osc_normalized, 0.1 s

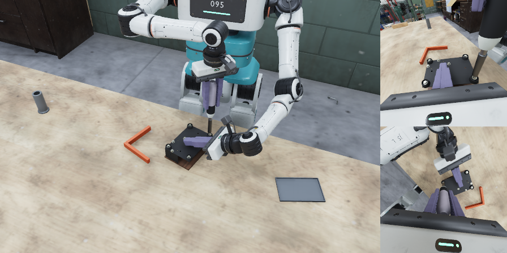R 424 57 212, -1 -1 -100, 62 -78 0, 30. L 483 -8 67, -24 -86 -45, -96 27 -1, 0. Base. Camera 1271 244 918, -70 -22 -68, -29 96 -1

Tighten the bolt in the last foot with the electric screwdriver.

[-0.027, -0.022, 0.021, 0.000, 0.000, 0.000, 0.99, 0.000, 0.000, 0.000, 0.000, 0.000, 0.000, 1.00, 0.000, 0.000, 0.000]
